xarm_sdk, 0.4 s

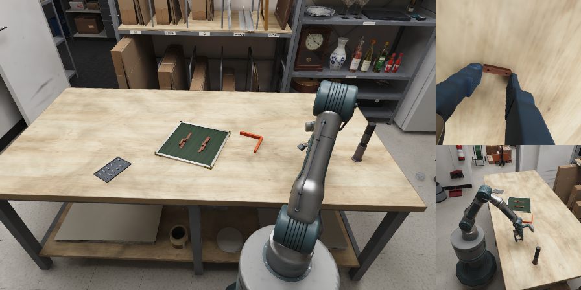R 529 -182 21, 21 0 -98, 98 -1 21, 45. Base. Camera -471 240 926, 77 2 -63, 3 -100 1
arm.set_servo_cartesian([529.2, -182.4, 21.4, 167.6, -0.1, 89.3])
arm.set_gripper_position(421)
base.move(0.0, 0.0, 0.0)

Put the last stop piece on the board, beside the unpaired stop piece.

arm.set_servo_cartesian([528.5, -182.9, 22.0, 167.6, -0.1, 89.3])
arm.set_gripper_position(347)
base.move(0.0, -0.2, 0.0)
